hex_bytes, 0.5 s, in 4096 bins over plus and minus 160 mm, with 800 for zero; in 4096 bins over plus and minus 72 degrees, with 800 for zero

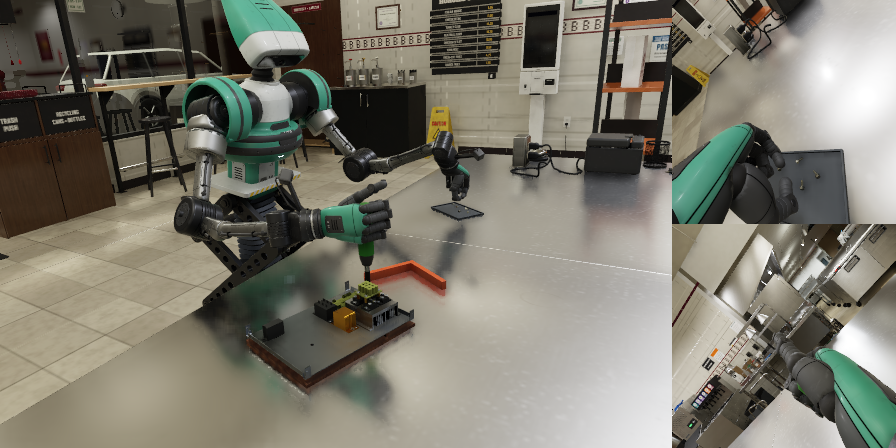R 88 273 904, 87 -6 48, 47 -12 -87, 0, tips 66 95 80, 22 46 77, 5 44 76, -11 41 75, -29 45 75. L 363 448 1459, -1 100 -1, -58 -1 -82, 4, tips 17 -33 106, 18 -62 108, 6 -43 74, -10 -40 66, -21 -39 59. Base. Camera 484, -2 32 95, 100 6 0

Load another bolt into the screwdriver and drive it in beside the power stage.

8228077FD800800800FFF800800800800800800800800800800800800800800800800800800800800800F4F800800800800800800800800800800800800800800800800800800
